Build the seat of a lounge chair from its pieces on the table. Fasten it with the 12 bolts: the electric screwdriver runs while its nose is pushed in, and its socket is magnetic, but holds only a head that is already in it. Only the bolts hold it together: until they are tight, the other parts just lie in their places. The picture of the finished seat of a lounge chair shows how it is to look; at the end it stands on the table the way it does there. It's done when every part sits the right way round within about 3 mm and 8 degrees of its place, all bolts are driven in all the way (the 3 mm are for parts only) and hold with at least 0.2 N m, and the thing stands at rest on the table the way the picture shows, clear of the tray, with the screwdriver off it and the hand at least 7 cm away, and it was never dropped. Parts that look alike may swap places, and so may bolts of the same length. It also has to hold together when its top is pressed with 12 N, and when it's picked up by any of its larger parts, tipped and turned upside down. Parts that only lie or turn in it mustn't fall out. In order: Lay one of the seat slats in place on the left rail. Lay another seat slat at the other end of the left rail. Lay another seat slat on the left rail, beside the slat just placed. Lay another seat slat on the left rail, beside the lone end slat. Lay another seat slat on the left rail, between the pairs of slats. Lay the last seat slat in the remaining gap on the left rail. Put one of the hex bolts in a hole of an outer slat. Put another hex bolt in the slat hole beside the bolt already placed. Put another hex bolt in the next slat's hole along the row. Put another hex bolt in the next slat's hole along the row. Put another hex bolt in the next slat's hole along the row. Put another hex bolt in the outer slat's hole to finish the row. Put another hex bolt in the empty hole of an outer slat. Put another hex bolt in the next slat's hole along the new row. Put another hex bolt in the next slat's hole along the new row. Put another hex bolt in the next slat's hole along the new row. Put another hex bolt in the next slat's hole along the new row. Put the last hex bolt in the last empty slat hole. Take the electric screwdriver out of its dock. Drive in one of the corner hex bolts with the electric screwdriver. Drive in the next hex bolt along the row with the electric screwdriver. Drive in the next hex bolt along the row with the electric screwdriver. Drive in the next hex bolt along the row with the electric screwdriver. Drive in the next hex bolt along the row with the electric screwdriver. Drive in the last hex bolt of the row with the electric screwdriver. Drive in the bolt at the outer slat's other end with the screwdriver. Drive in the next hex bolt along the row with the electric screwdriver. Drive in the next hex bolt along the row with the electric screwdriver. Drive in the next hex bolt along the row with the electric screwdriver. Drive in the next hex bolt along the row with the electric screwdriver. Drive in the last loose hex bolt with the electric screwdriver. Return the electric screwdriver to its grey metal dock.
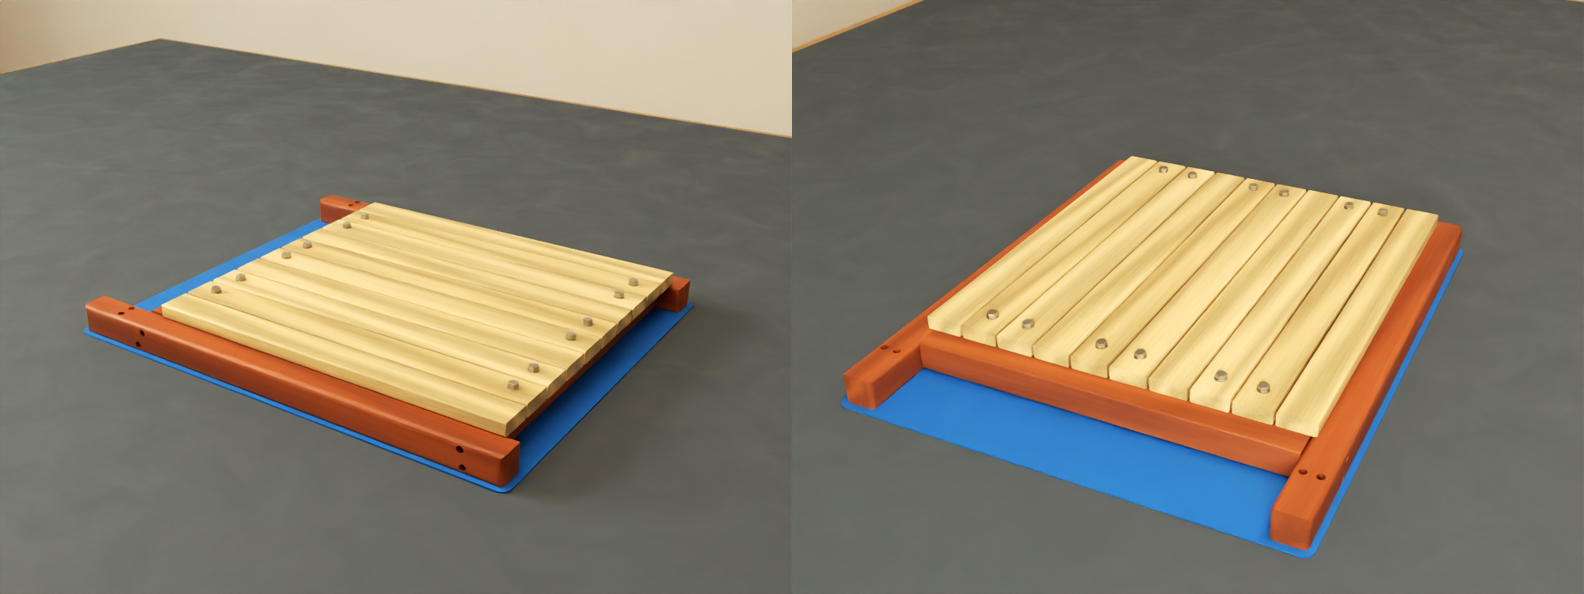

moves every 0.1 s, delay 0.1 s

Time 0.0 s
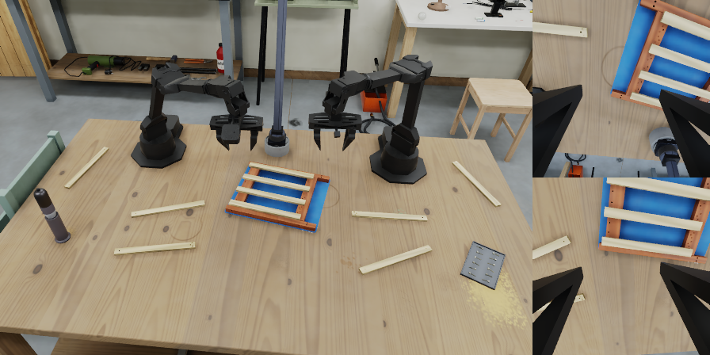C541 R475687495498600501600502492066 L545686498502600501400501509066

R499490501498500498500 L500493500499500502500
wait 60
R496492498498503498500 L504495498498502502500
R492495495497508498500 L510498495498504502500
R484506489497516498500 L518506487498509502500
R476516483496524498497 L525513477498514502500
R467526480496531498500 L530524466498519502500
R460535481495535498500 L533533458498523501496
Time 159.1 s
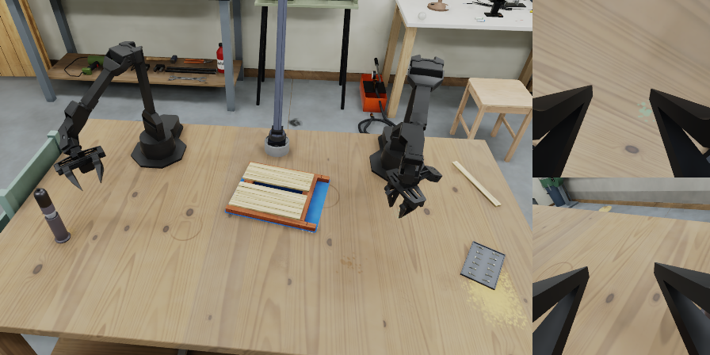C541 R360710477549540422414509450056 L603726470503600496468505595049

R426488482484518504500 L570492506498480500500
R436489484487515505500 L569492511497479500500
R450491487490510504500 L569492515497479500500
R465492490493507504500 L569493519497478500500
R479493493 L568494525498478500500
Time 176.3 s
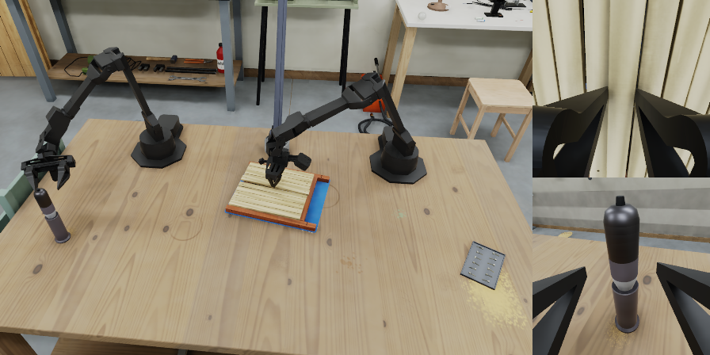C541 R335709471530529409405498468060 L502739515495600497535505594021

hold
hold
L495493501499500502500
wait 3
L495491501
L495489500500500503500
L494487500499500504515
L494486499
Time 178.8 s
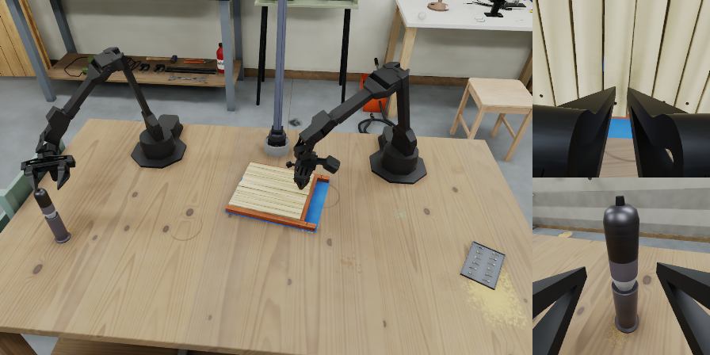C541 R335709471530529409405498468060 L529739509498600496536504593010

L517504496499500501500
L504506501500500501500
L493501502499500502500
L487498502
L485497503
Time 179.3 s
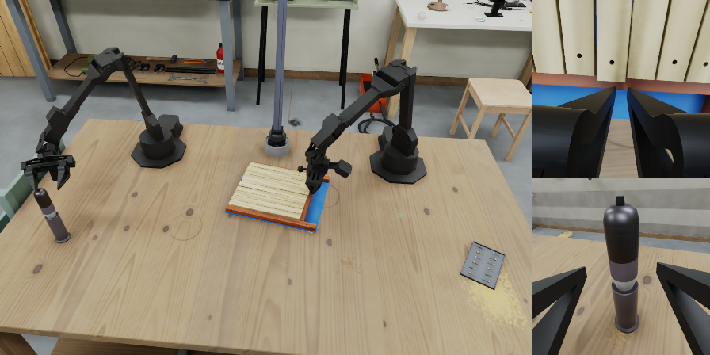C541 R335709471530529409405498468060 L535742508499600496535504594010

L484494502499501503500
L486493501
L488492501
L488493501
L490492501
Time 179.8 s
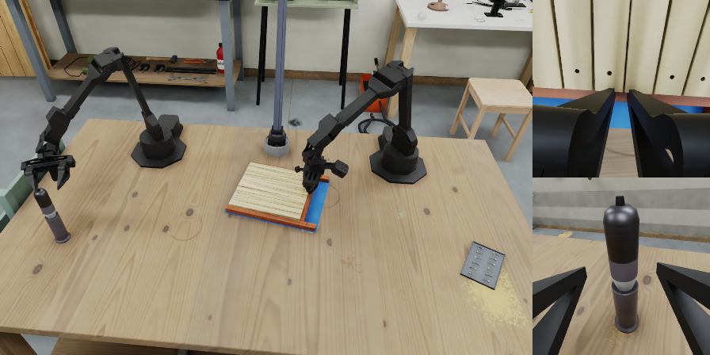C541 R335709471530529409405498468060 L533742509499600497536504593010

L492490500
L495488500
L497486499
L497482498498500504521
L496476496
L494471496498500505529
L493470497
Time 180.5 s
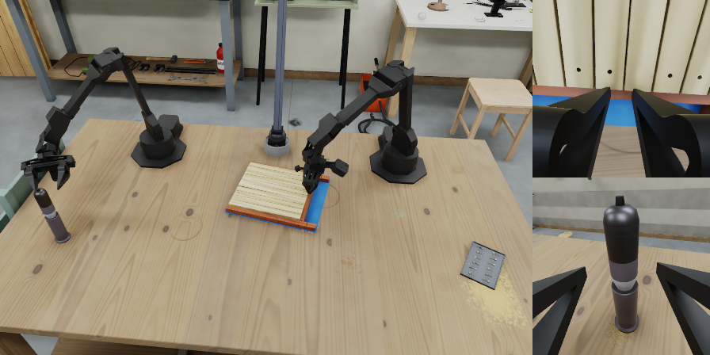C541 R335709471530529409405498468060 L533740509499600497535504593027

L491470498497500505515
L492474499
L493478500
hold
hold
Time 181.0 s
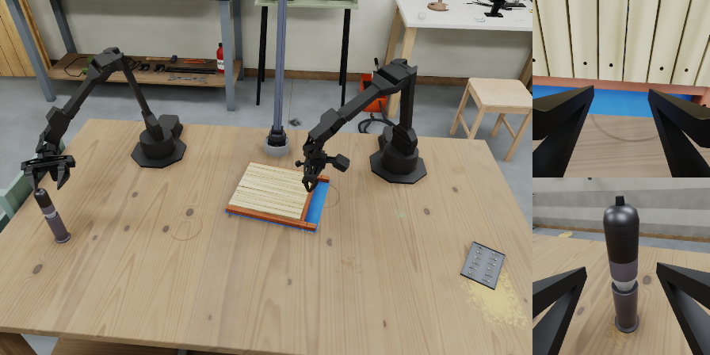C541 R335709471530529409405498468060 L533736509499600496535504594046

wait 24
L493485498
hold
hold
hold
L496485498
L504487497
L515486493497501503500
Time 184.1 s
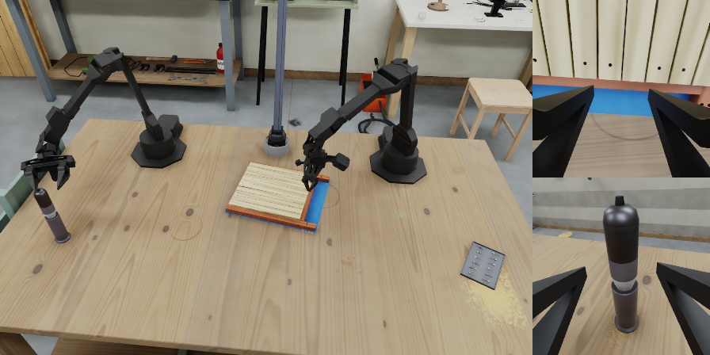C541 R335709471530529409405498468060 L533735509498600496535505593046

L529485488496501502500
L541482479495501501500
L549480471493502501500
L554480464492502500496
L556481460491503499500
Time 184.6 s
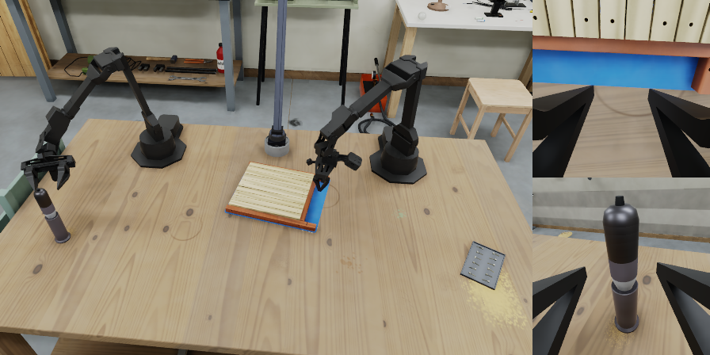C541 R335709471530529409405498468060 L546732504499600491538509592046

L556481457491503498500
L556482456491503497500
L556482456491503496500
L557484456490503495500
L557484457491503494496
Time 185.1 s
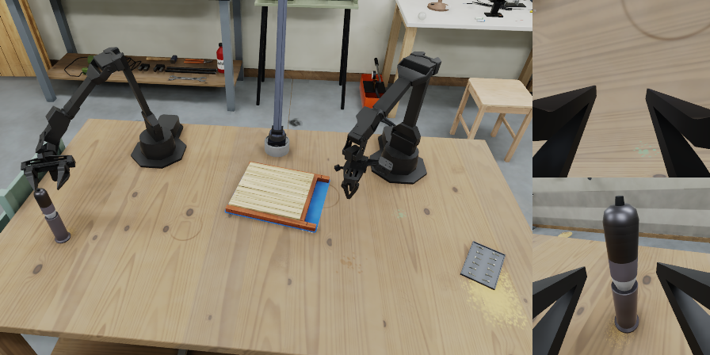C541 R335709471530529409405498468060 L569727488504598482544515589042

L557485457491503493500
L557485457492503492500
L558486456492503492500
L559486457493503491500
L560485458493503490500
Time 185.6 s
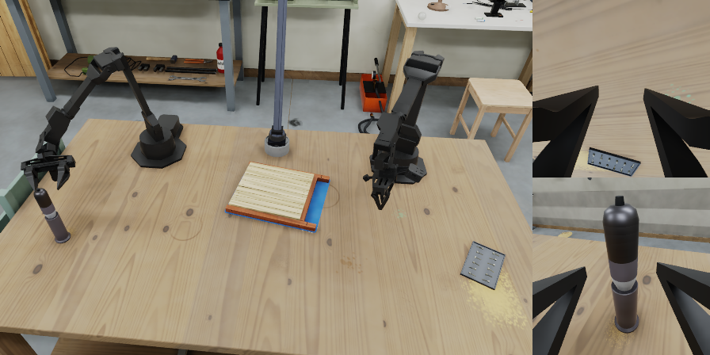C541 R335709471530529409405498468060 L591725472514595473550516585038

L560485459494504490496
L560487461496504489500
L561488461497503489494
L563489460497503489500
L563490459498503489500
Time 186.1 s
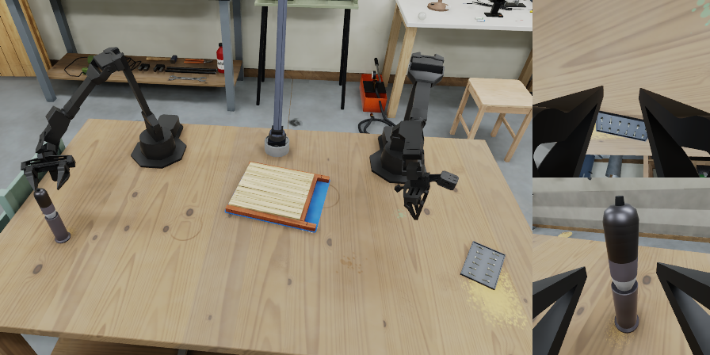C541 R335709471530529409405498468060 L613722460526592469557511582030

L562492457498502489500
L558494456499502490500
L551497456499502491500
L542498460499501493500
L530498467498501495500
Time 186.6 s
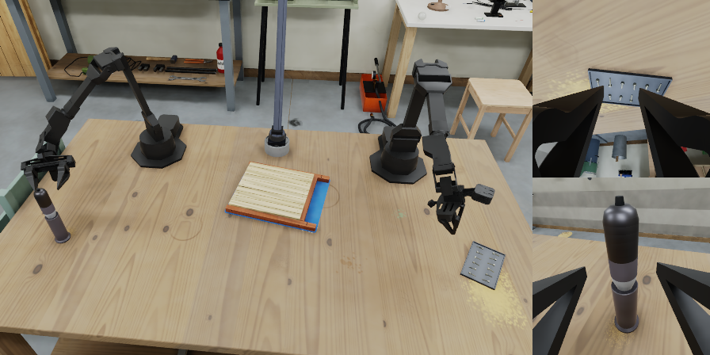C541 R335709471530529409405498468060 L638723444538587470561501579030

L519496475498501496500
hold
hold
hold
hold
